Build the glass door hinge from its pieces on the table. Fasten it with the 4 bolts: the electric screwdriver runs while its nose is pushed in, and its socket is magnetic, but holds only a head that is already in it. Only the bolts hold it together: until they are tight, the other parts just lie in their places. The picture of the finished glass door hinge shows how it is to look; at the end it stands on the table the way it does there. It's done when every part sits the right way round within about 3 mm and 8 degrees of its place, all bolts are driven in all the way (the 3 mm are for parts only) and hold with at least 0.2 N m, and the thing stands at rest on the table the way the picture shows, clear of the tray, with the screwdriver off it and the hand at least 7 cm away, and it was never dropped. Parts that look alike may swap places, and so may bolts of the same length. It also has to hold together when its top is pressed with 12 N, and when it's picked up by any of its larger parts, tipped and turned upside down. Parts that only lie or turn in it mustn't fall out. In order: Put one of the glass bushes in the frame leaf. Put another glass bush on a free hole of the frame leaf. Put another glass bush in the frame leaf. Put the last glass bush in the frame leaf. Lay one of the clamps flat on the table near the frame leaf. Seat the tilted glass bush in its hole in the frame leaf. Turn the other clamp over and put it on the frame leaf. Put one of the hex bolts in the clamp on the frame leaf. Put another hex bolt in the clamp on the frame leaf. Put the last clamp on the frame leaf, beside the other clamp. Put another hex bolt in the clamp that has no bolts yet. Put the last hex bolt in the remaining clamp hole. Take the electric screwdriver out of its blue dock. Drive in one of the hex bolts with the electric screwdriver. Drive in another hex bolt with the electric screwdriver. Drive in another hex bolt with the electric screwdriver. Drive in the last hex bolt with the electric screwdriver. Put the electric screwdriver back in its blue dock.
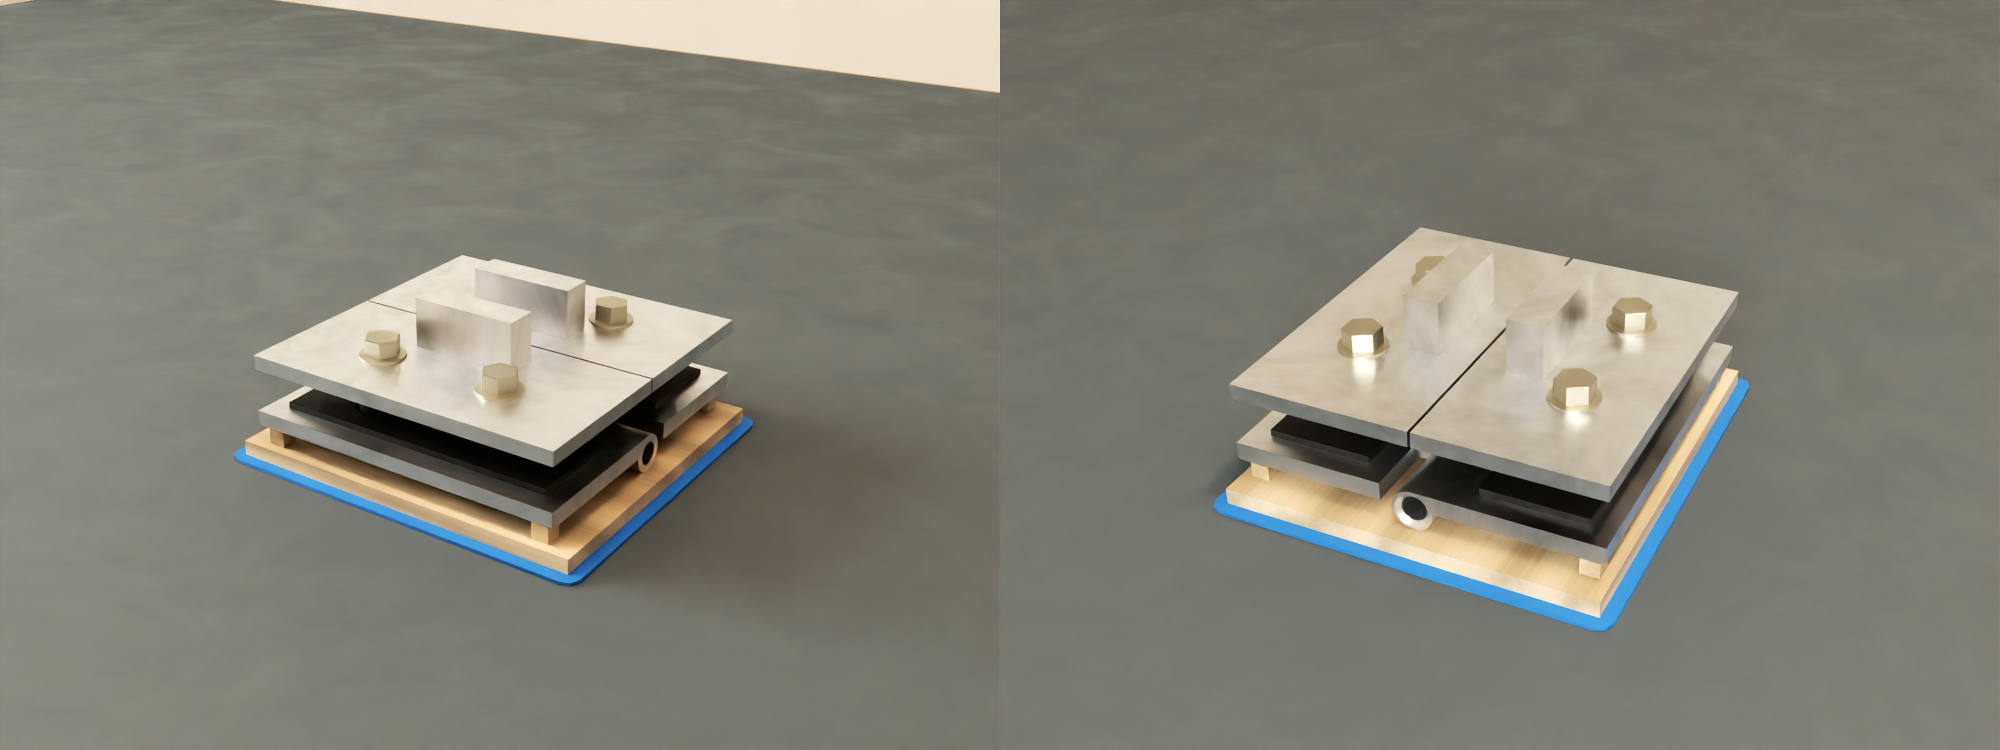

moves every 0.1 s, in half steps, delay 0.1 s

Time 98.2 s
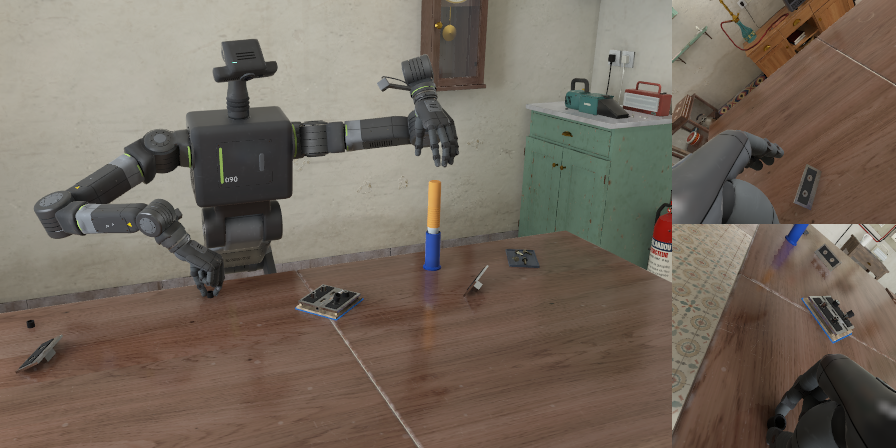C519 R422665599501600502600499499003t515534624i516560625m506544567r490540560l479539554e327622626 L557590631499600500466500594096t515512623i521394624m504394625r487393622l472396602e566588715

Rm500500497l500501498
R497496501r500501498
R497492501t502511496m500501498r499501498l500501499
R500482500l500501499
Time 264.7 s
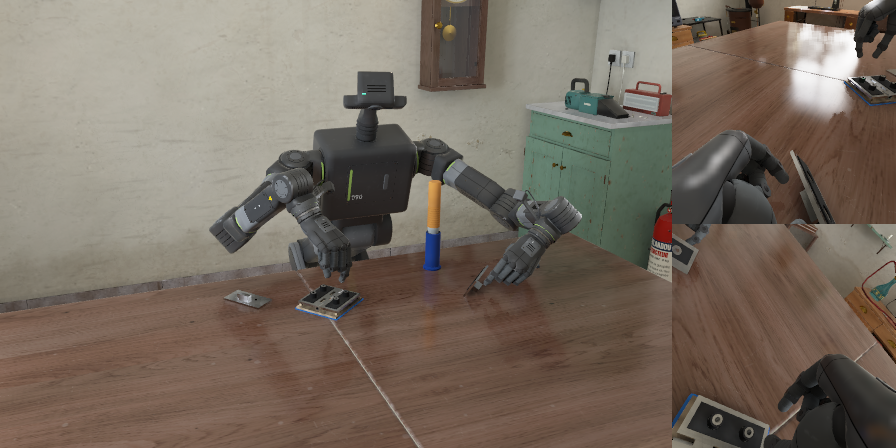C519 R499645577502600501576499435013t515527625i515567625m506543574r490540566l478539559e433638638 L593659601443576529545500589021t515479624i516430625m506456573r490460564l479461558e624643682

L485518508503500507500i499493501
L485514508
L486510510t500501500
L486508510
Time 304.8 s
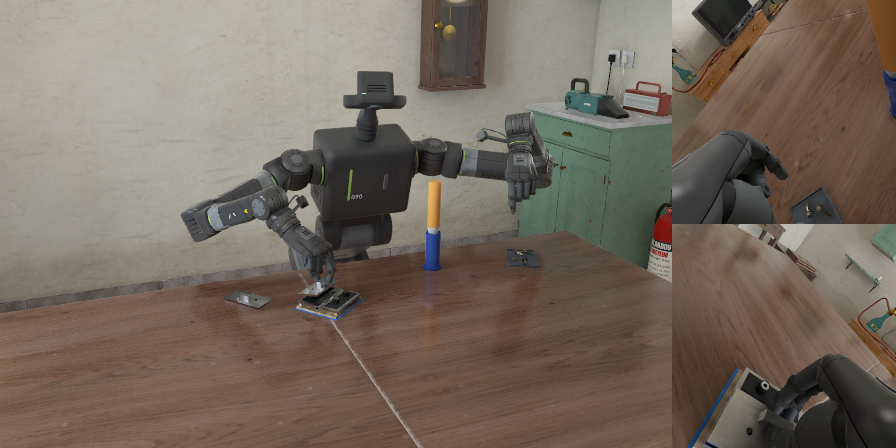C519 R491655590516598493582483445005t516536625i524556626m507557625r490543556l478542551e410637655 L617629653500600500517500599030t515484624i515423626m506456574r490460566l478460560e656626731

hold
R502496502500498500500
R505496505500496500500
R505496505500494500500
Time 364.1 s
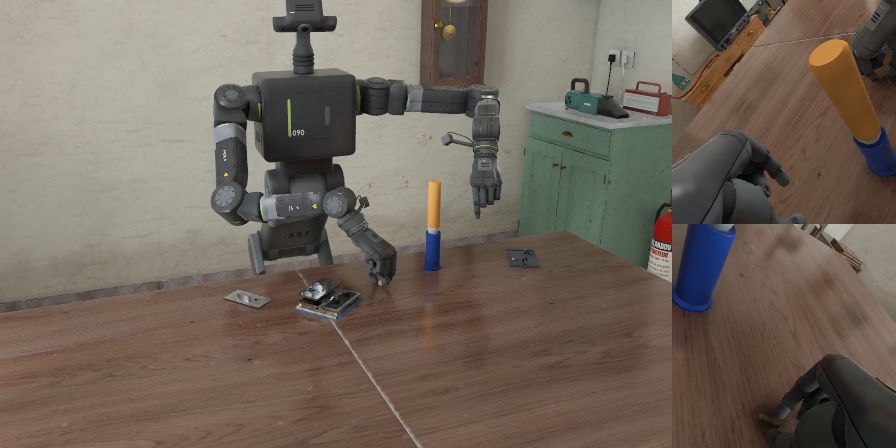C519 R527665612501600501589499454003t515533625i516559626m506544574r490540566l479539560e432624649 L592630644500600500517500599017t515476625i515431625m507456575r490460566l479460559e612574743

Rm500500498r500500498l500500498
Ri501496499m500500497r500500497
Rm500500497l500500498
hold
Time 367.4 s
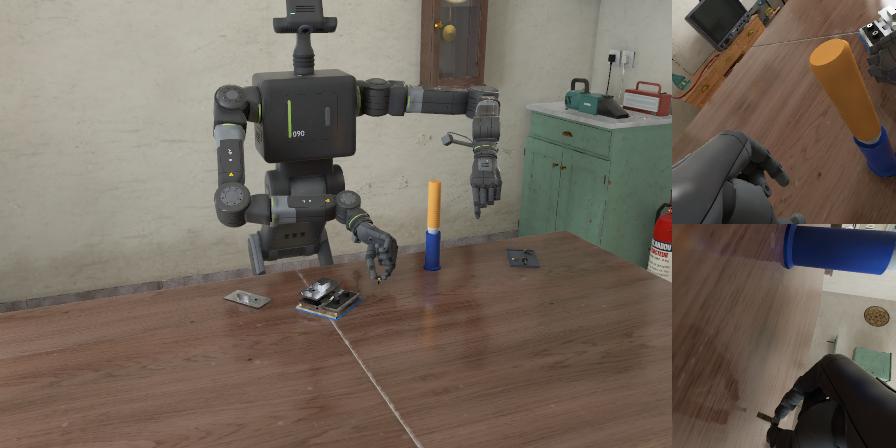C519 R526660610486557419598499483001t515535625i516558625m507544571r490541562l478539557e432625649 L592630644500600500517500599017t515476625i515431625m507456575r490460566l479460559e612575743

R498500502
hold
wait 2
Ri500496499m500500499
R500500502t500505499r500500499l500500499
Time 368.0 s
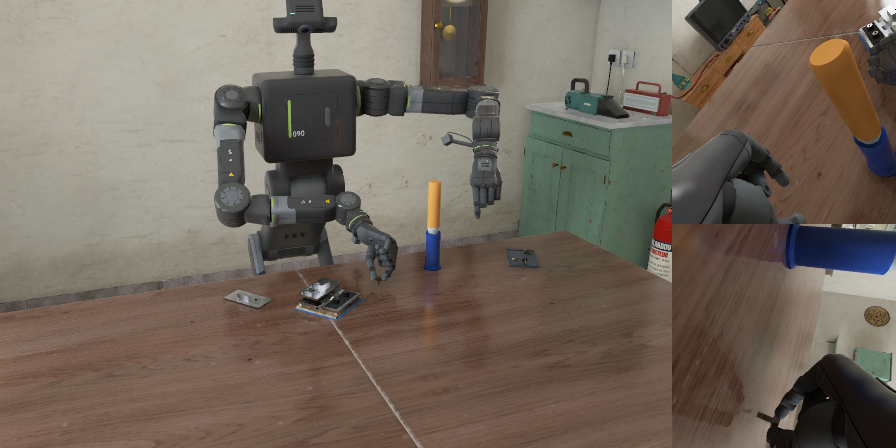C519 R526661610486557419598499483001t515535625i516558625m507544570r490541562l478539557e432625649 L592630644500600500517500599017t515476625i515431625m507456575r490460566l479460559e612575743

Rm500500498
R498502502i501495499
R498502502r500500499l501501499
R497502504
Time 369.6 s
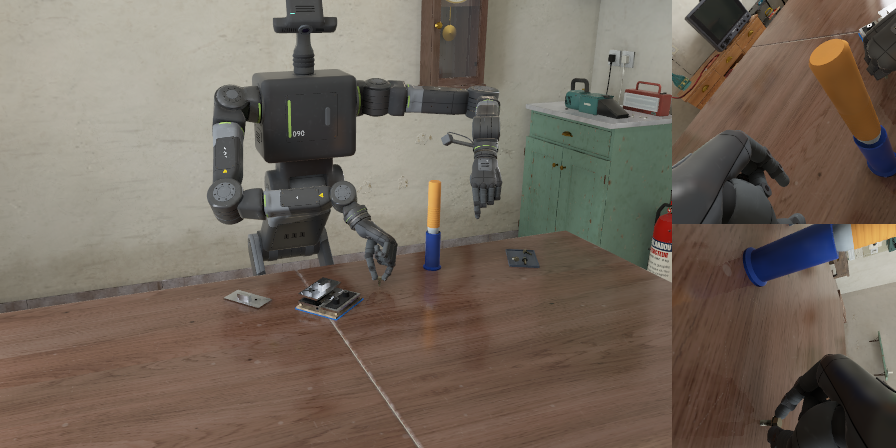C519 R526662612492587450598499482001t515536624i516558625m507544569r490541561l479540555e429621646 L592630644500600500517500599017t515476625i515431625m507456575r490460566l479460559e612575743

R497496493537500494500
R497496495531500495500
R498496498523500495500
hold
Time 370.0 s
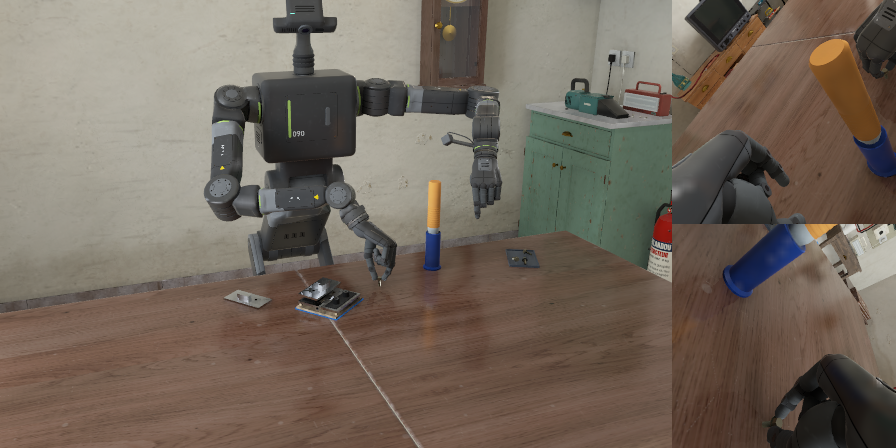C519 R526662612496596473598499482001t515535624i516558625m507544569r490541561l479540555e428618643 L592630644500600500517500599017t515476625i515431625m507456575r490460566l479460559e612575743

Ri501495499
hold
hold
Ri500496499
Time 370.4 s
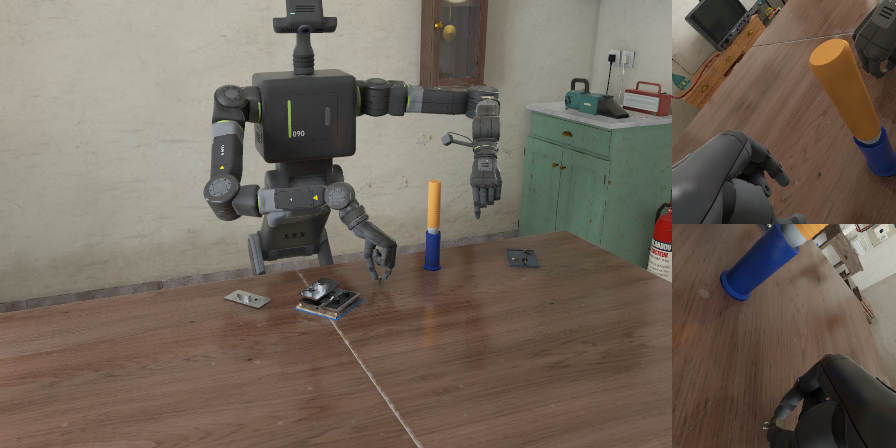C519 R526661612496597476598499482001t515535624i516558625m507544569r490541561l479540555e428618643 L592630644500600500517500599017t515476625i515431625m507456575r490460566l479460559e612575743

hold
hold
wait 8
Rt500504499
R498498502
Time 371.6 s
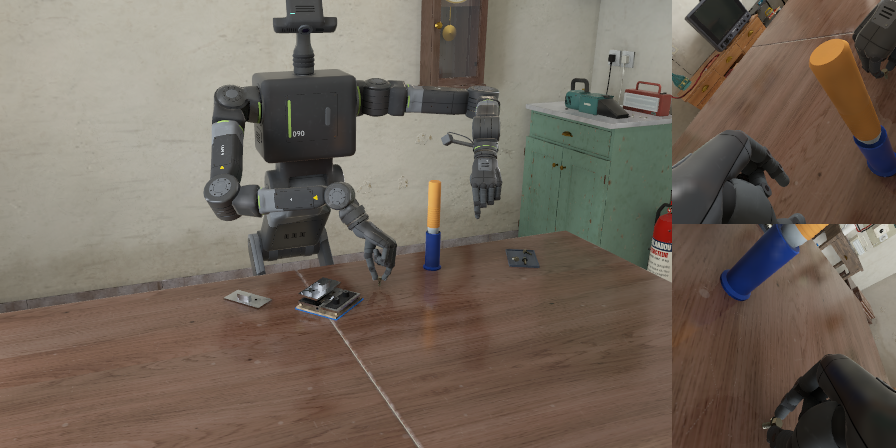C519 R526661612496597476598499482001t515535624i516558625m507544568r490541561l479540555e428618643 L592630644500600500517500599017t515476625i515431625m507456575r490460566l479460559e612575743

R499496504
Rt500502499i500498499
Rt501500500i500499500
R498498502t500499500i500501500
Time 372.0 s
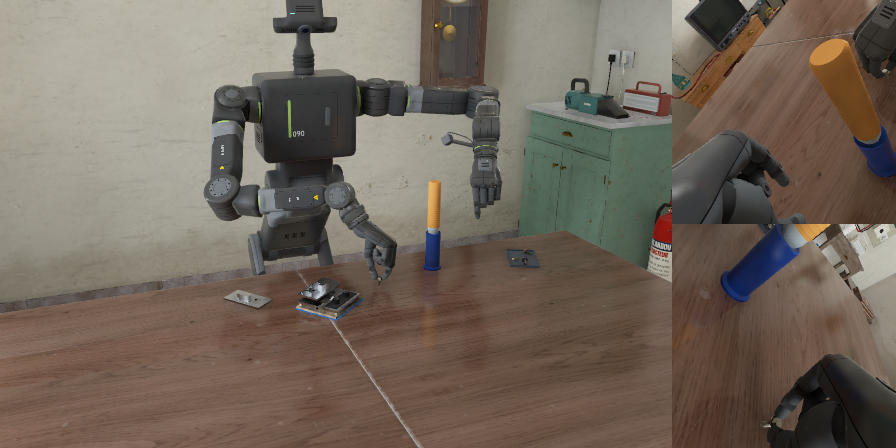C519 R527661612496597476598499482001t515535624i516558625m507544568r490541561l479540555e429618643 L592630644500600500517500599017t515476625i515431625m507456575r490460566l479460559e612575743

Rt500498500i500502500
Rt500498500i500503500
Rt500497500i499503500
Rm500500502r500500502l500500501
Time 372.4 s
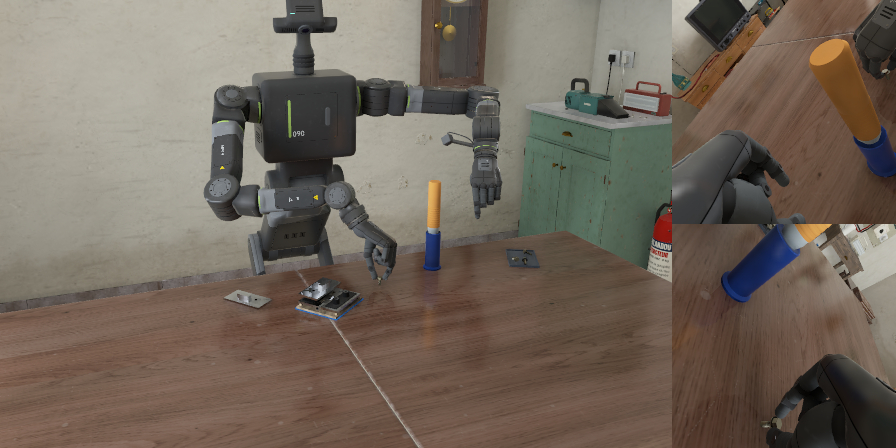C519 R527661612496597476598499482004t515533624i516560625m507544569r490541561l479540555e429618643 L592630644500600500517500599017t515476625i515431625m507456575r490460566l479460559e612575743

Rl500499502
Ri500501500m500500502l500498503
Rm500500502r500500502
Rm500500502l500500502
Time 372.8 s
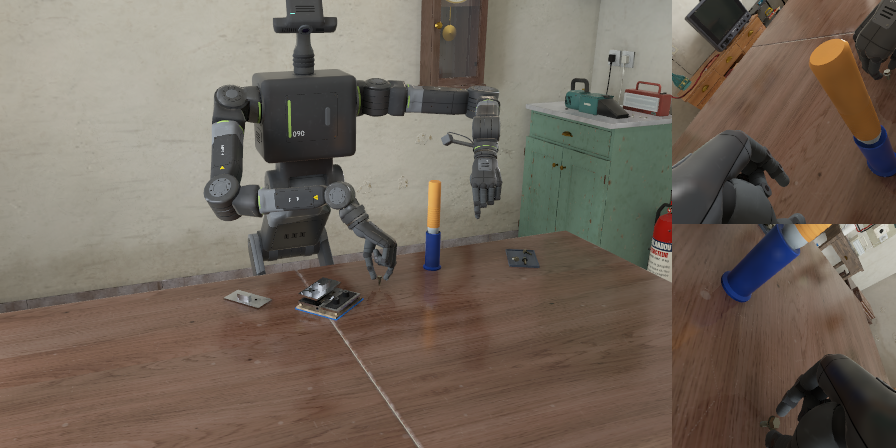C519 R527661612496597476598499482007t515531625i515562625m507544570r490541563l479539557e429618643 L592630644500600500517500599017t515476625i515431625m507456575r490460566l479460559e612575743

Rm500500502r500500502
Rm499500502
Rr500499501l500500501
Rr500499501
Rm500500501
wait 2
R498498502500502500500
R498498500500508500500
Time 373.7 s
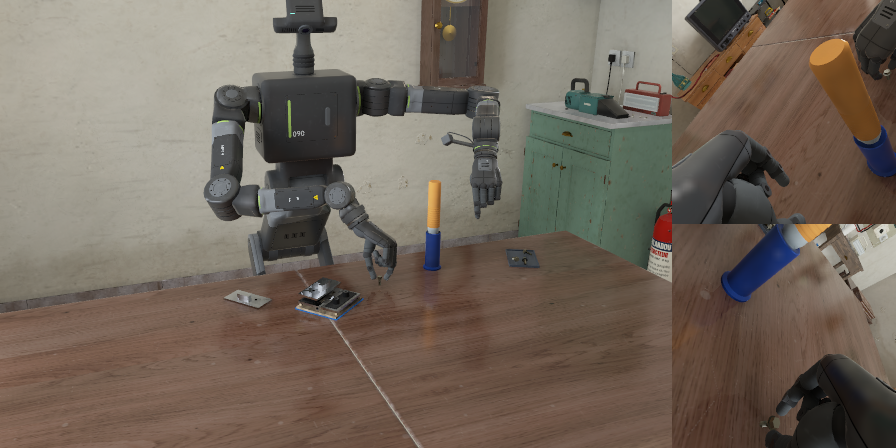C519 R527661612496597476598499482007t515531625i515563625m506543574r491540566l478539560e429618643 L592630644500600500517500599017t515476625i515431625m507456575r490460566l479460559e612575743

R500498500500516498500
R500498502500526498500
R500498502500532500500e517508509
R500498502500534500500
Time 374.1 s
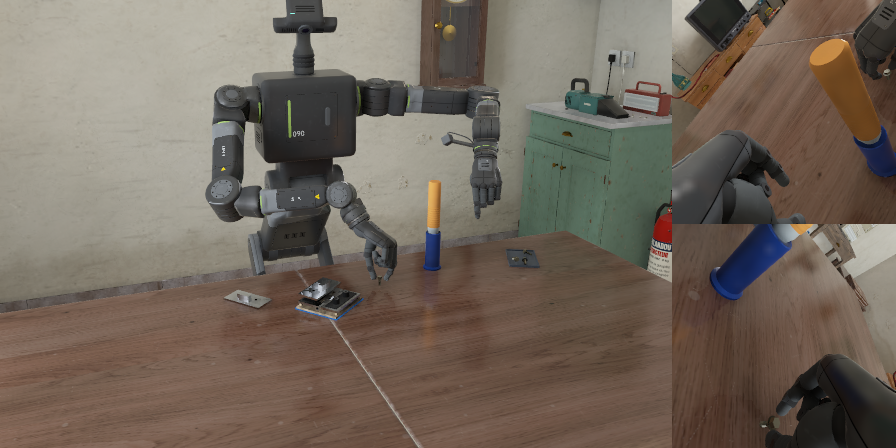C519 R526662612494597477596499471007t515531625i515563625m506543574r491540566l478539560e430619644 L592630644500600500517500599017t515476625i515431625m507456575r490460566l479460559e612575743

R498500502500534500500
R497500504500534500500
R498498502498532502500
R500498502498526502500
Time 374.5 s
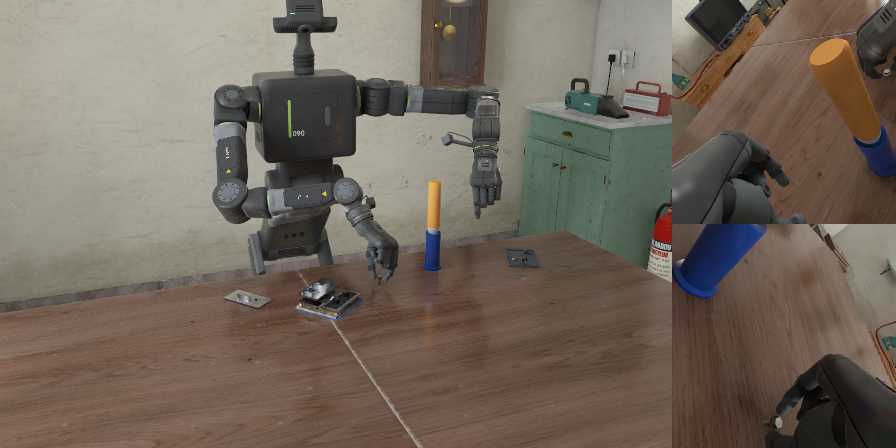C519 R526662613489597479586499449007t515531625i515563625m506543574r491540566l478539560e434622646 L592630644500600500517500599017t515476625i515431625m507456575r490460566l479460559e612575743

R498498502500518500500
R498498502
hold
Rt500502500i500499500
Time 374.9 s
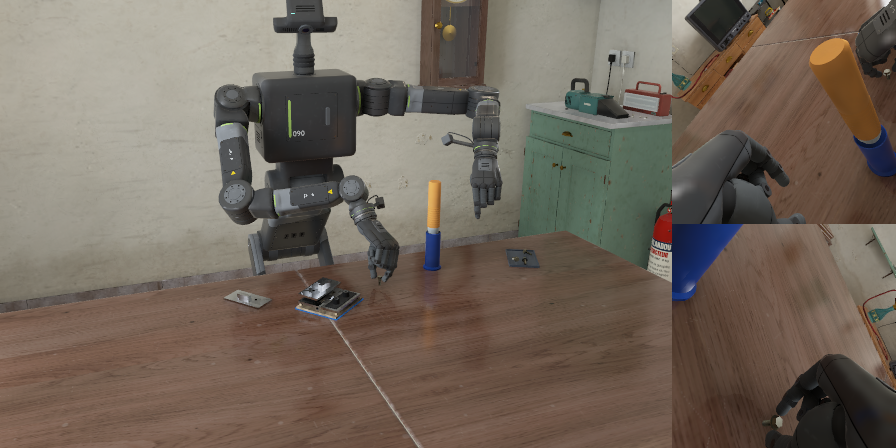C519 R526662613486597481578499438007t515531625i515563625m506543574r491540566l478539560e437623648 L592630644499600500517500599017t515476625i515431625m507456575r490460566l479460559e612575743

Rt500506500i500495500
hold
Rt500505500i500495500
Rt501503499i501497499
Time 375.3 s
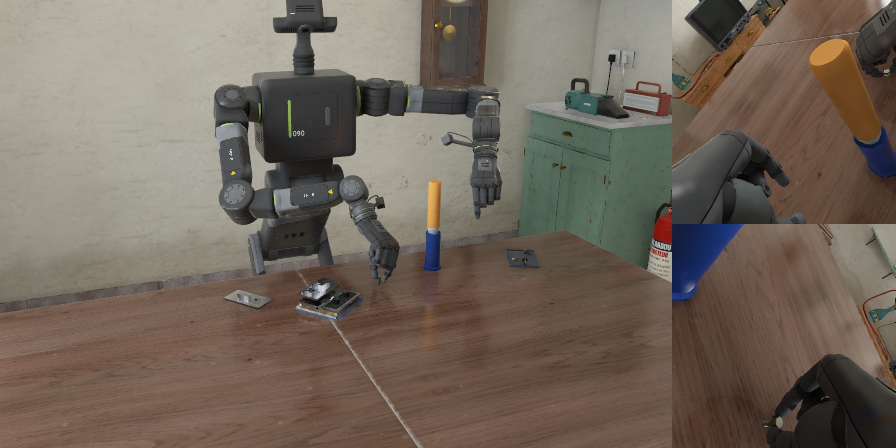C519 R526662613486597481579499438002t515535625i515560626m506544574r491540566l478539560e437623648 L592630644500600500517500599017t515476625i515431625m507456575r490460566l479460559e612575743

Rt501504498i501495498m500500497r499501498l500500498
Rt501507498i501493498r500500497l501500497
Rm500500497r500500497
Ri501495499m500500497r500500497l501501498
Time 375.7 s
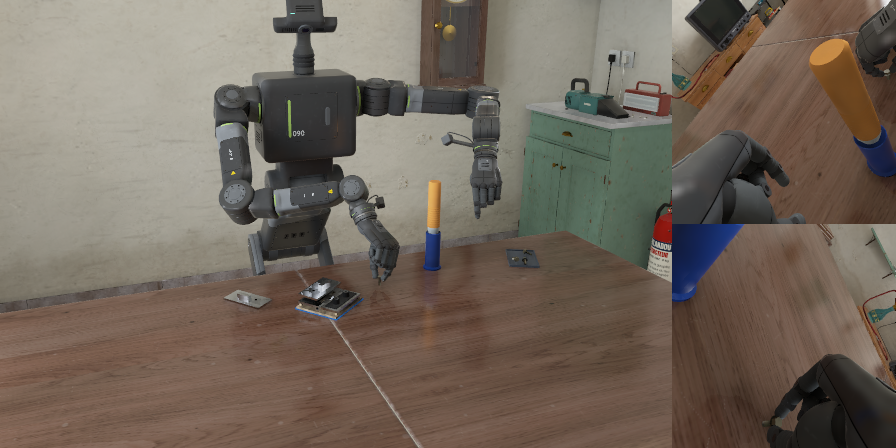C519 R526662613486597481579499438000t515536624i516558626m506544571r490540563l479539557e437623648 L592630644500600500517500599017t515476625i515431625m507456575r490460566l479460559e612575743

Rm500500497l500501498
Rr500501498
hold
hold
hold
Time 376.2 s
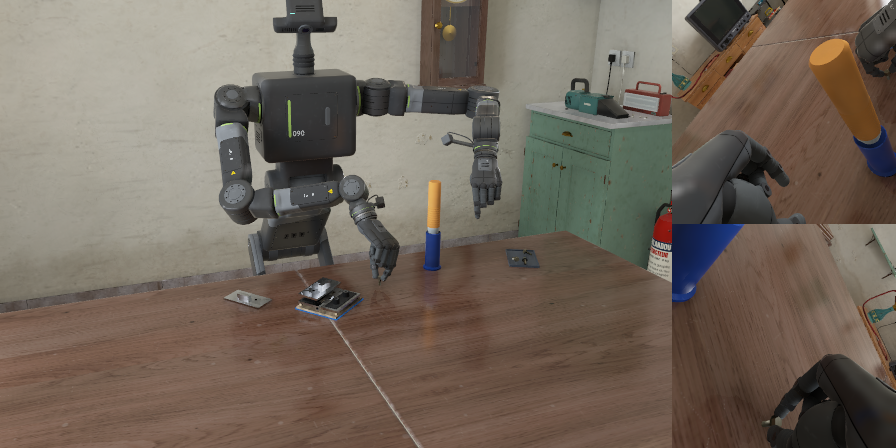C519 R526661613486597481579499438000t515536625i516558626m506544569r490541561l479540555e437623648 L592630644500600500517500599017t515476625i515431625m507456575r490460566l479460559e612575743

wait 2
R498496502
R498490502
R496480501
R492470499498498500500t501505499
R481458495498490498500
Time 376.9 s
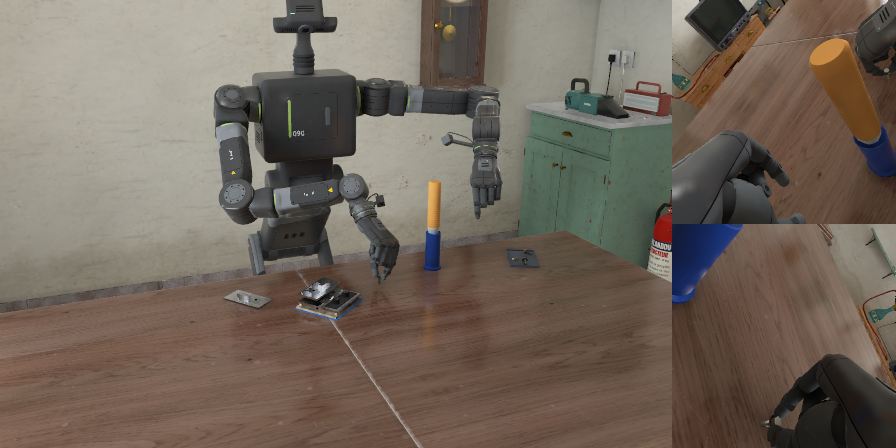C519 R526660613486597481579499438000t515537624i516558626m506544569r490541561l479540555e437622648 L592630644499600500517500599017t515476625i515431625m507456575r490460566l479460559e612575743

R471450491497484495500
R458444483495476493500
R449444478495468491500
R441448473497464491500
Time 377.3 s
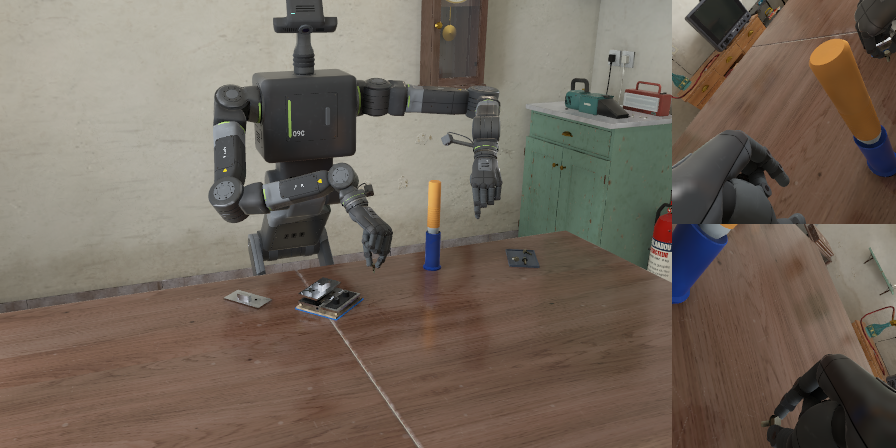C519 R521651611490597477585496447000t515537625i516558626m506544569r490541561l479540555e429620644 L592630644499600500517500599017t515476625i515431625m507456575r490460566l479460559e612575743

R441458473498464490500e414466483
R441474475498462490500
R439486476498462490500
R437496476498462490500
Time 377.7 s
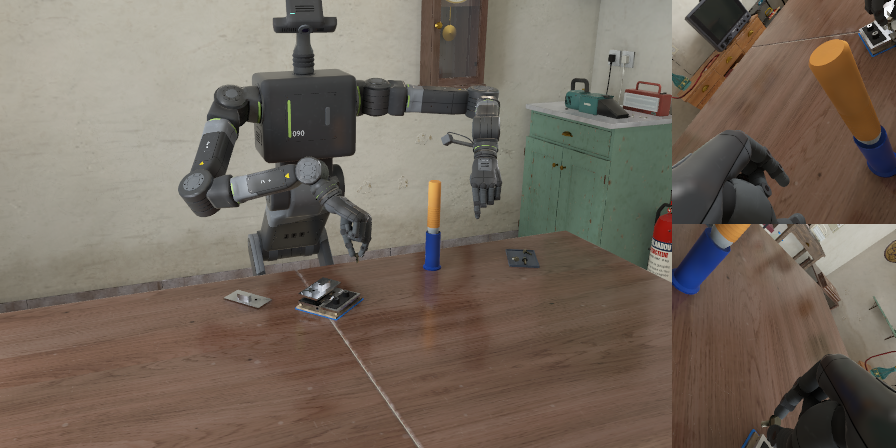C519 R510643605503596473595489471000t515537625i516558626m506544569r490541561l479540555e411613641 L592630644500600500517500599017t515476625i515431625m507456575r490460566l479460559e612575743

R437500476500462488500
R437508472500462488500
R443510473500464488500
R451516476502470490500
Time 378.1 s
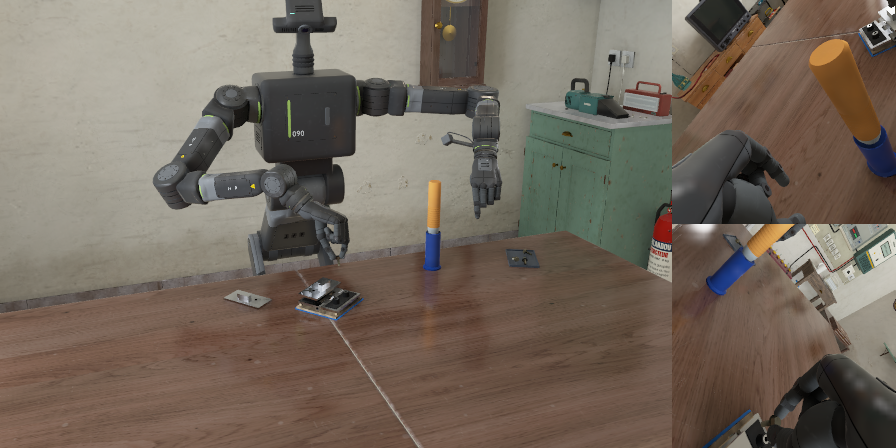C519 R497643599520595476598480500000t515537625i516558626m506544569r490541561l479540555e394608643 L592630644500600500517500599017t515476625i515431625m507456575r490460566l479460559e612575743

R462520484501476492500
R473524492501484496500
R484522496500490498500
R492518501
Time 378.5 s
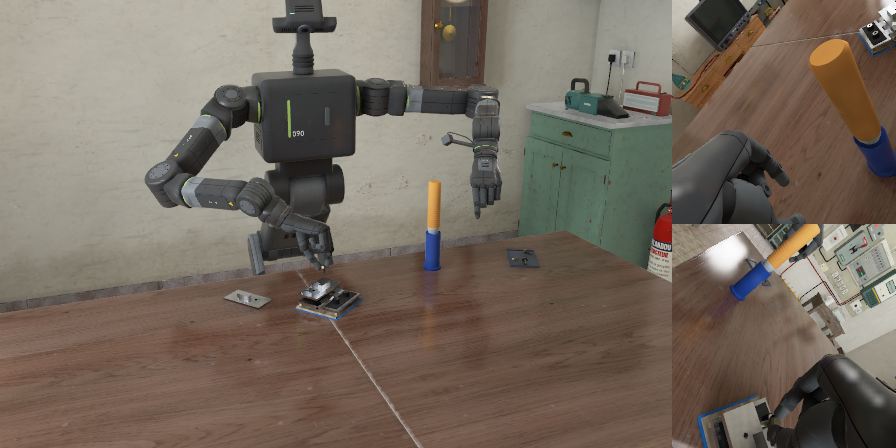C519 R491647596528594480596475514000t515537625i516558626m506544569r490541561l479540555e392609645 L592630644500600500517500599017t515476625i515431625m507456575r490460566l479460559e612575743

R497512504
R500506502
hold
hold
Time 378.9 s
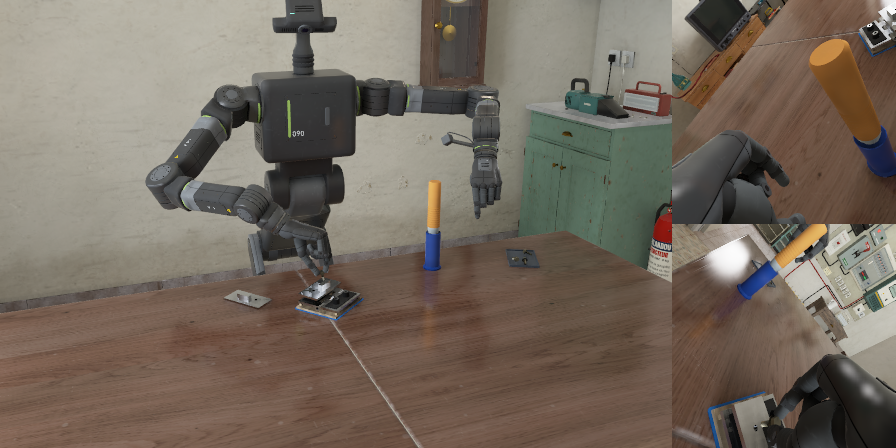C519 R491650596528594480596475516000t515537625i516558626m506544569r490541561l479540555e392610646 L592630644500600500517500599017t515476625i515431625m507456575r490460566l479460559e612575743

Rt501505498
hold
hold
hold
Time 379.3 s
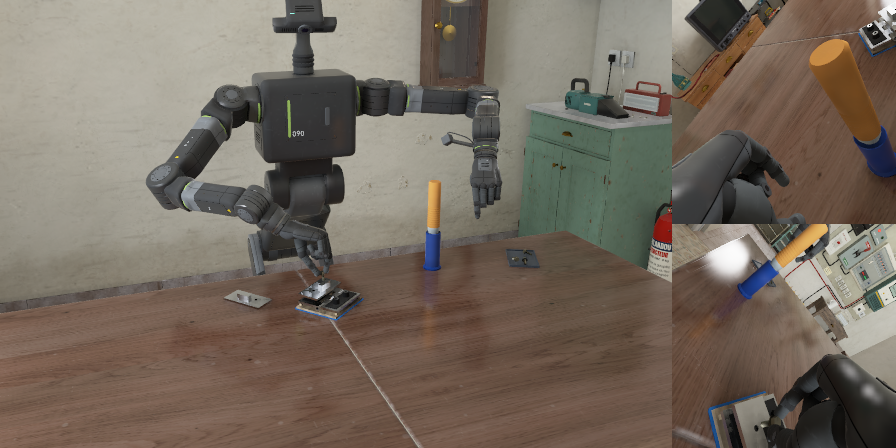C519 R491650596528594480596475516000t515537624i516558626m506544569r490541561l479540555e392610646 L592630644500600500517500599017t515476625i515431625m507456575r490460566l479460559e612575743

hold
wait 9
Rt502505499
hold
hold
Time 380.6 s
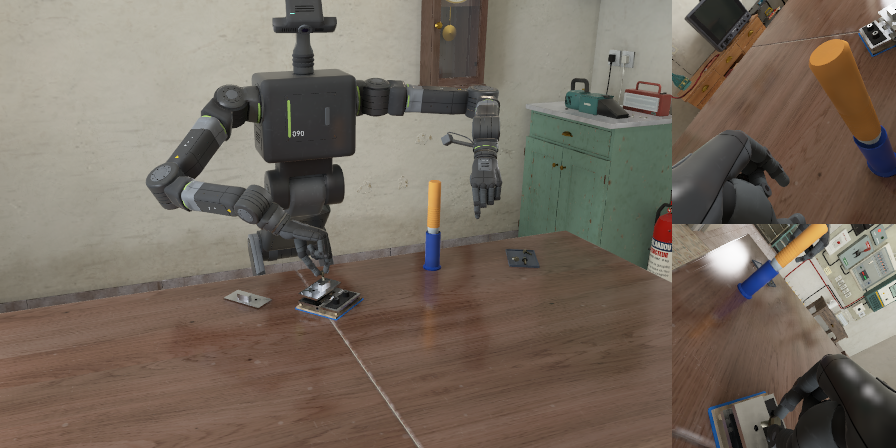C519 R491650596528594480596475516000t516537624i516558626m506544569r490541561l479540555e392610646 L592630644500600500517500599017t515476625i515431625m507456575r490460566l479460559e612575743

hold
Rt500505499
hold
hold
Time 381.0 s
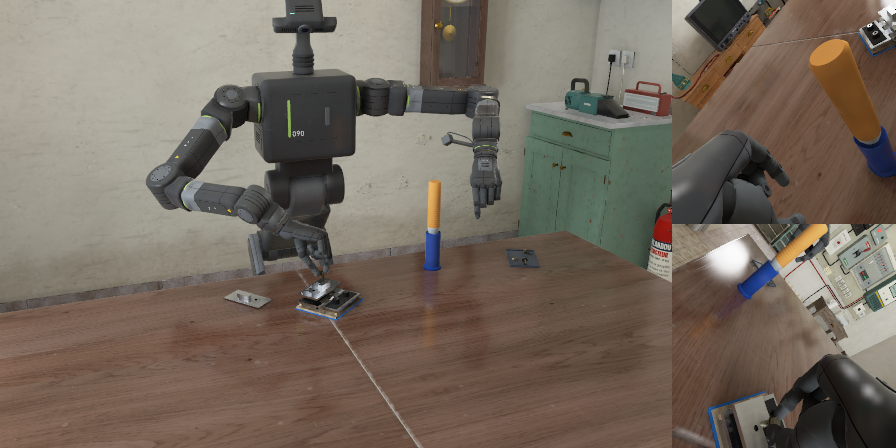C519 R491650596528594480596475516000t516537625i516558626m506544569r490541561l479540555e392610646 L592630644500600500517500599017t515476625i515431625m507456575r490460566l479460559e612575743

hold
hold
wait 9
R498500500506498503500
R498502498515496508500
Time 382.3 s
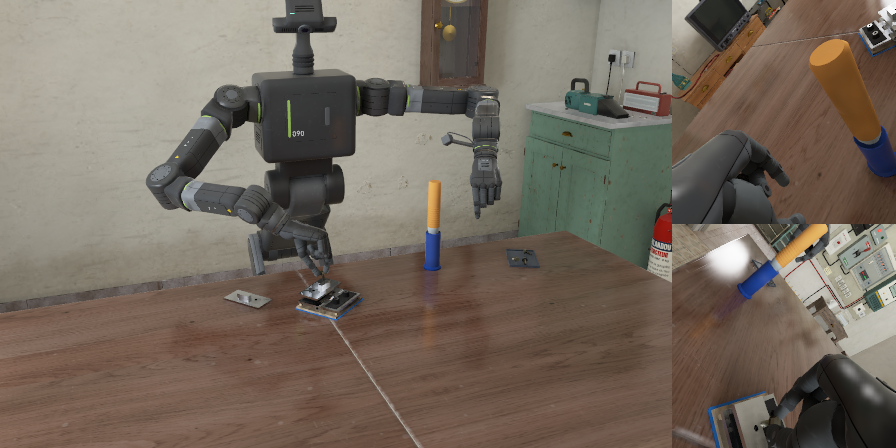C519 R491650596528594480596475516000t516537625i516558626m506544569r490541561l479540555e392610646 L592630644500600500517500599017t515476625i515431625m507456575r490460566l479460559e612575743

R499504496522494514500
R500504498524494514500
R500502498519496511500
R500502500
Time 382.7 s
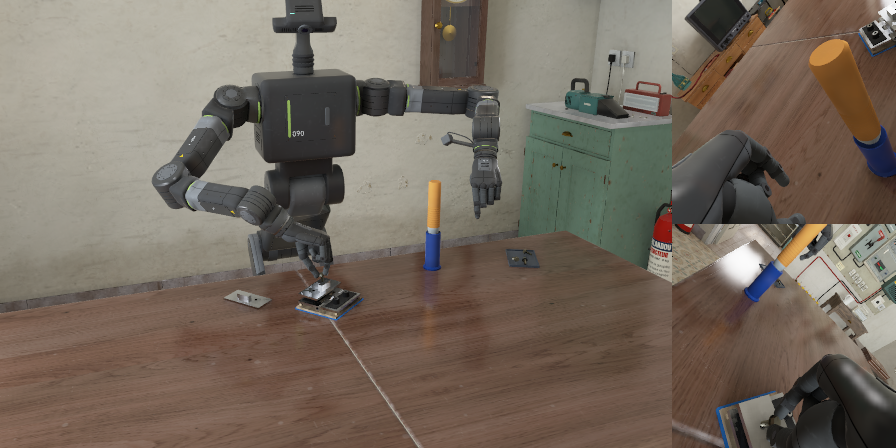C519 R490652596521598494597480516000t516537625i516558626m506544569r490541561l479540555e398608642 L592630644500600500517500599017t515476625i515431625m507456575r490460566l479460559e612575743

R496502501
R494502501
hold
R496500499
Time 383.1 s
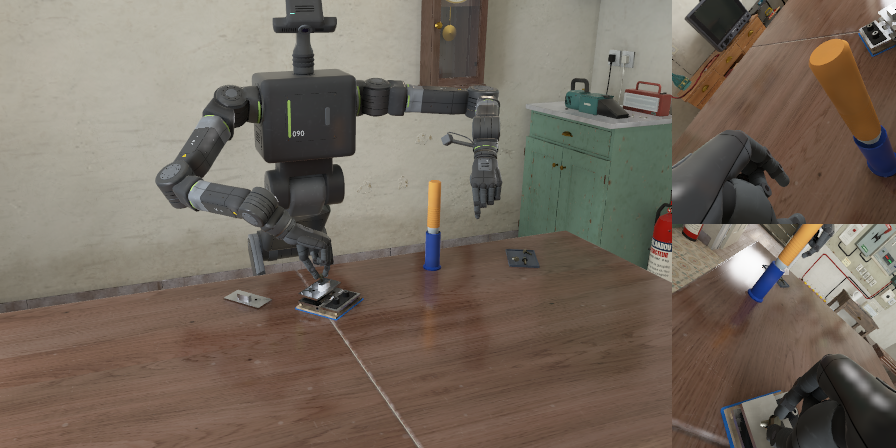C519 R490652596518598498597482516000t516537625i516558626m506544569r490541561l479540555e400608641 L592630644500600500517500599017t515476625i515431625m507456575r490460566l479460559e612575743

R496500501
R496500501500500502500
R498500502499500508500
R502500502498500516500
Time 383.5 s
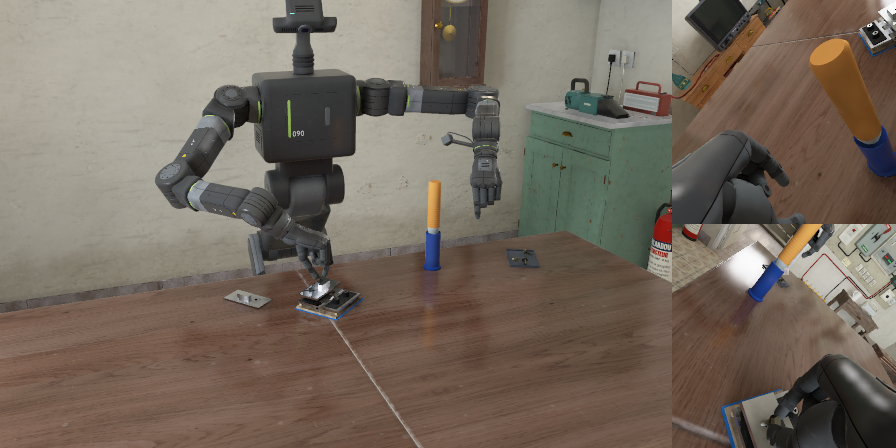C519 R490653596518598498597483516000t516537625i516558626m506544569r490541561l479540555e400607641 L592630644500600500517500599017t515476625i515431625m507456575r490460566l479460559e612575743

R506500503497500520500
R508500501497500522500
R506502501497500518500
hold
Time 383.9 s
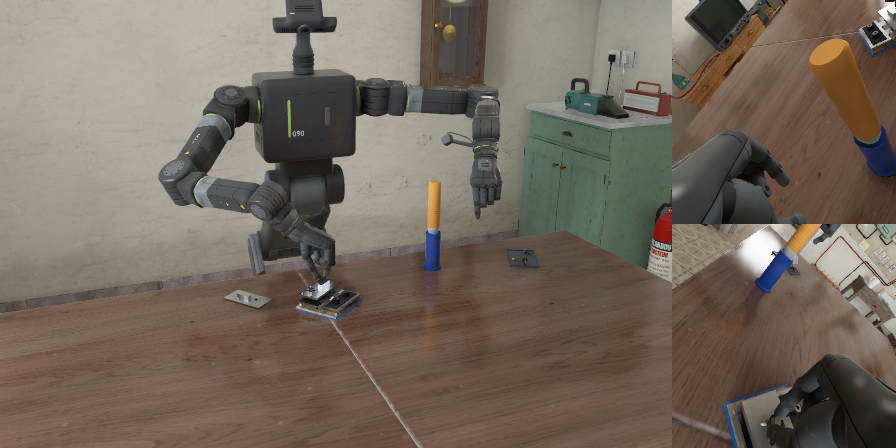C519 R491653596504600496599497516000t516537625i516558626m506544569r490541561l479540555e404604638 L592630644500600500517500599017t515476625i515431625m507456575r490460566l479460559e612575743

hold
hold
hold
hold
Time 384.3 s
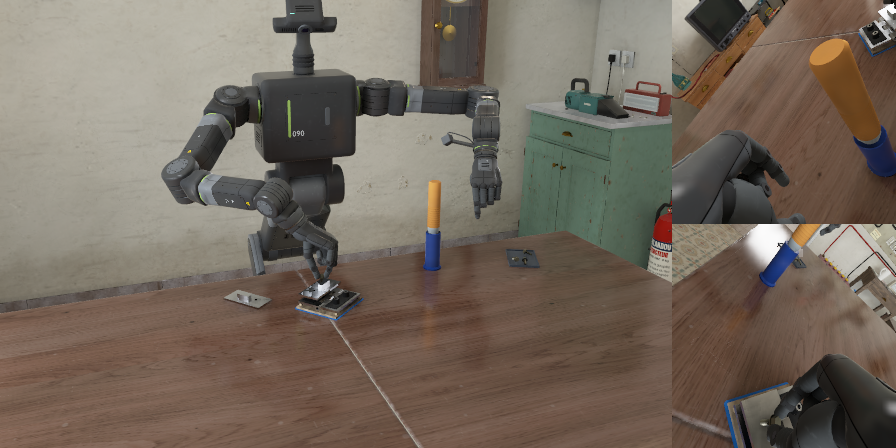C519 R491653596502600495599499516000t516537625i516558626m506544569r490541561l479540555e405604637 L592630644500600500517500599017t515476625i515431625m507456575r490460566l479460559e612575743

R495500503
R495498503
R495496503
R496494501501500496500
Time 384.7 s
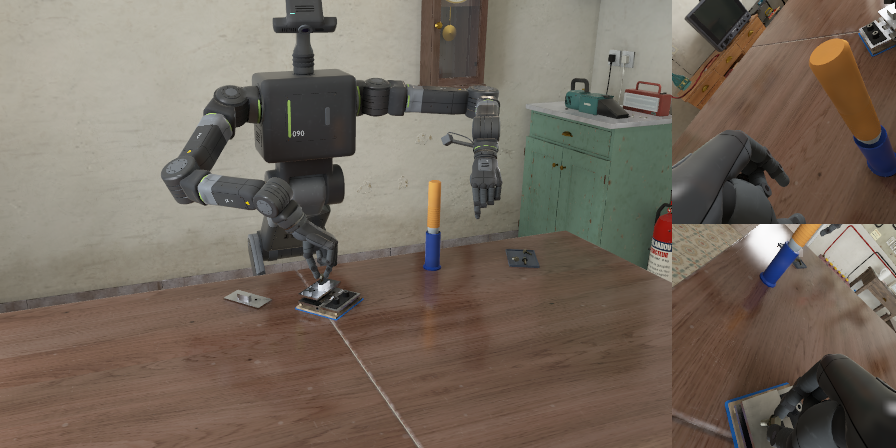C519 R491652596502600495599499516000t516537625i516558626m506544569r490541561l479540555e404604637 L592630644499600500517500599017t515476625i515431625m507456575r490460566l479460559e612575743

R494492499502500488500
R492490499503500478500
R492490501504500476500
R494490501503500480500
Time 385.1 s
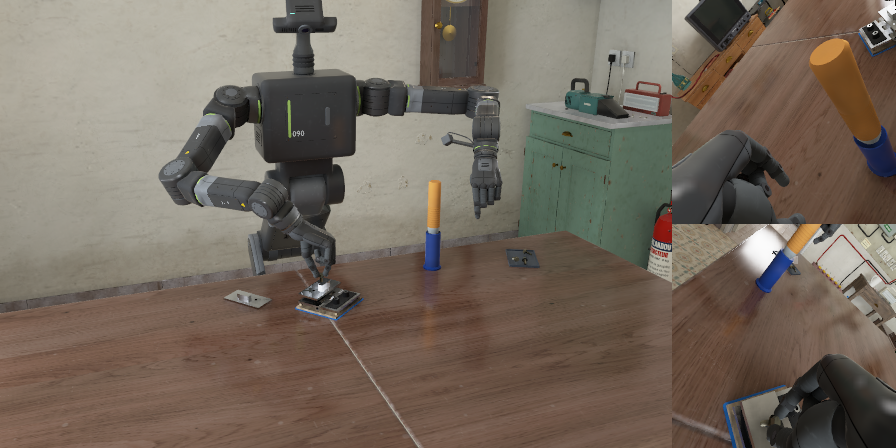C519 R490651596511599497598489516000t516537625i516558626m506544569r490541561l479540555e401606640 L592630644500600500517500599017t515476625i515431625m507456575r490460566l479460559e612575743

R496494499502500488500
hold
hold
R500496502
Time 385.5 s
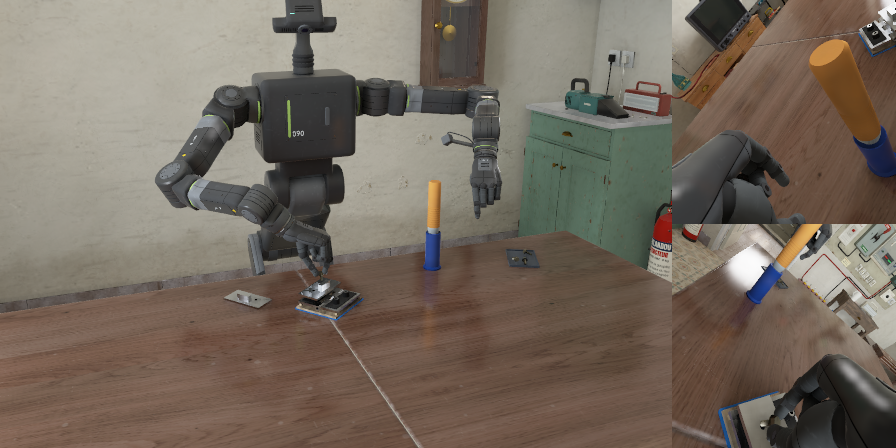C519 R490651596518598498597482516000t516537625i516558626m506544569r490541561l479540555e400608641 L592630644500600500517500599017t515476625i515431625m507456575r490460566l479460559e612575743

hold
hold
hold
R498498502
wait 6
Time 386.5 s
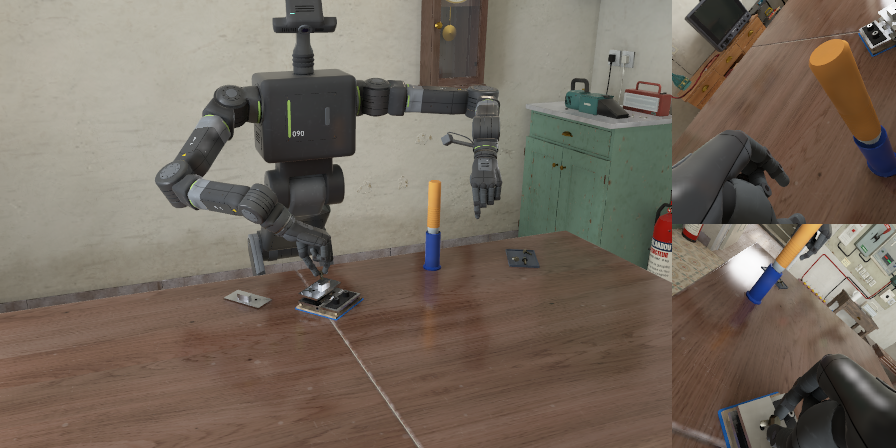C519 R490650596518598498597482516000t516537625i516558626m506544569r490541561l479540555e400607641 L592630644500600500517500599017t515476625i515431625m507456575r490460566l479460559e612575743

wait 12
R498498502494500497500e490496502
R495500503489502492500
R495502505483504489500
R497506506481504489500
R497504504481504489500
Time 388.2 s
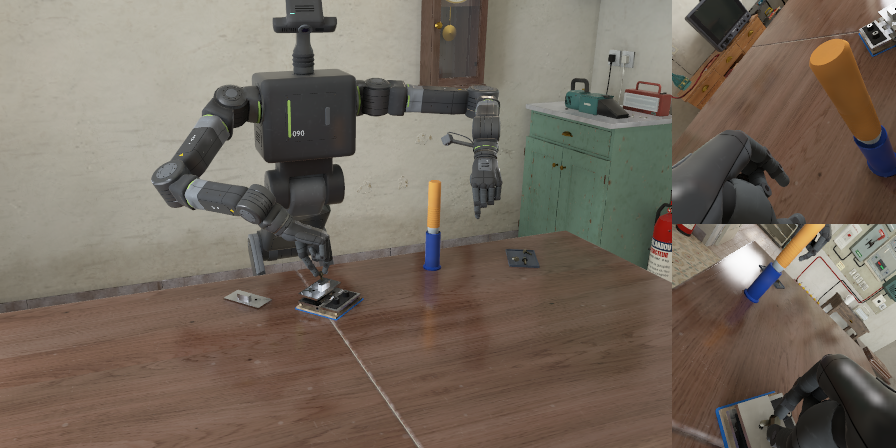C519 R490651596523597490596479516000t516537625i516558626m506544569r490541561l479540555e395609643 L592630644500600500517500599017t515476625i515431625m507456575r490460566l479460559e612574743

R497504504481504489500
R497502504485504492500
R497504504
R497504504
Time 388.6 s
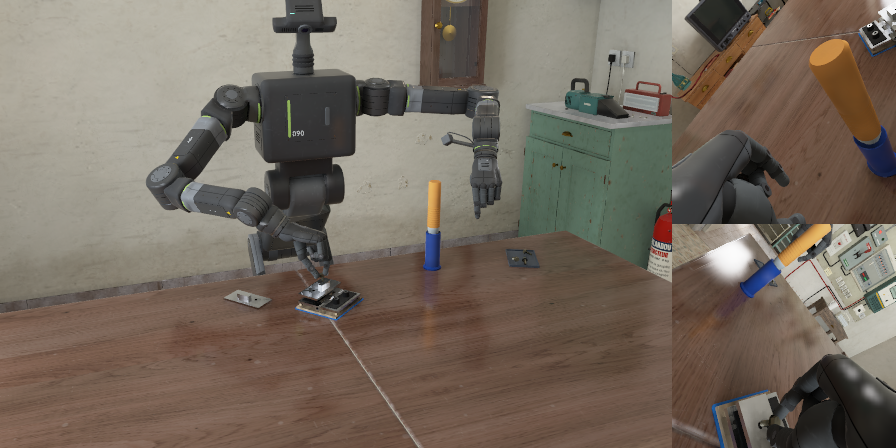C519 R490652596529593478595474516000t516537625i516558626m506544569r490541561l479540555e391611647 L592630644500600500517500599017t515476625i515431625m507456575r490460566l479460559e612575743

R498504502
hold
R496500501
hold
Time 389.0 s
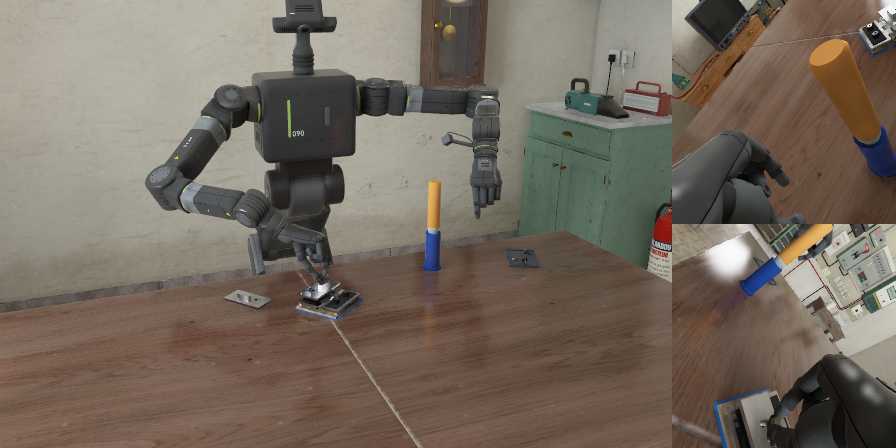C519 R490652596529593478595474516000t516537625i516558626m506544569r490541561l479540555e391611647 L592630644500600500517500599017t515476625i515431625m507456575r490460566l479460559e612574743

R496500501499500504500
R498500502499500508500
R502498500498500514500
R506500501497500518500
